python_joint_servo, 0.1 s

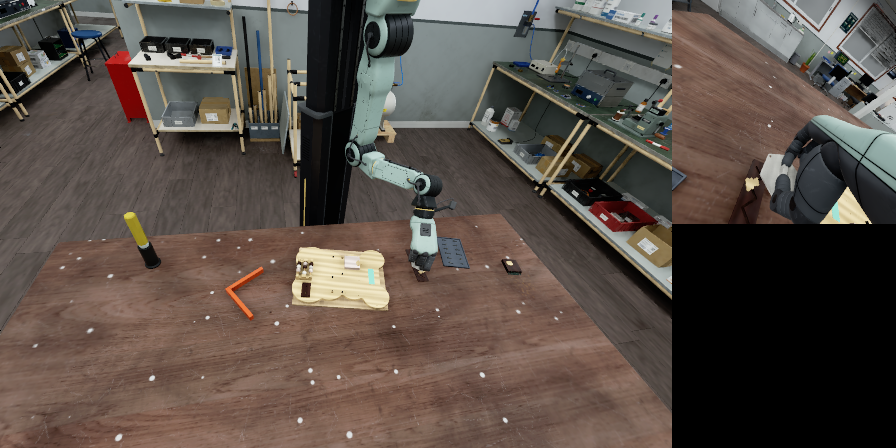R joints 11 -10 117 -22 -77 37, 471 -137 823, 0 1 -100, 66 -75 -1, 5, tips 22 38 128, 25 70 131, 8 54 76, -14 52 68. Torso joints 686. Base. Camera 687 -853 1592, -47 56 -68, 71 70 9
arm.servo_j([0.199, -0.179, 2.036, -0.378, -1.344, 0.644])
arm.gripper.move(0.005)
arm.move_thumb(0.022, 0.038, 0.128)
arm.move_index(0.025, 0.070, 0.131)
arm.move_middle(0.008, 0.054, 0.076)
arm.move_ring(-0.014, 0.052, 0.068)
torso.move(0.686)
base.move(0.000, 0.000, 0.000)

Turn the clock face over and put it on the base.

arm.servo_j([0.373, -0.166, 2.021, -0.284, -1.277, 0.464])
arm.gripper.move(0.000)
arm.move_thumb(0.022, 0.042, 0.126)
arm.move_index(0.025, 0.066, 0.129)
